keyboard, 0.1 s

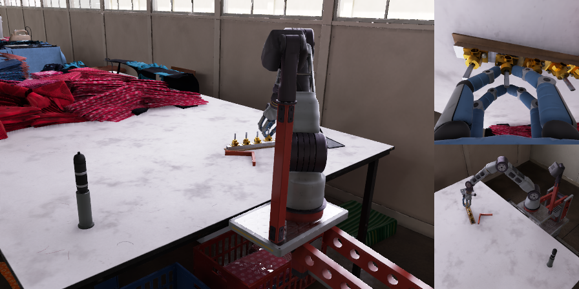R 249 567 1832, -21 93 30, -83 0 -55, 16, tips 18 -16 146, 18 16 146, -18 7 143, -18 -7 143. Base. Camera 635, 1 33 94, 100 -2 0

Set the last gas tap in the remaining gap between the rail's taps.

> x15
